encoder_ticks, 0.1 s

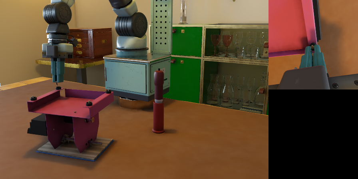R joints 6 30 6 117 0 26 -20, 456 -24 211, 14 5 -99, 34 -94 0, 6. Camera 1062 734 417, -79 -56 -26, -57 82 -2
2113,2386,2117,3375,2049,2341,1815,6

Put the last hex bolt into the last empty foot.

2116,2385,2118,3385,2049,2331,1813,0
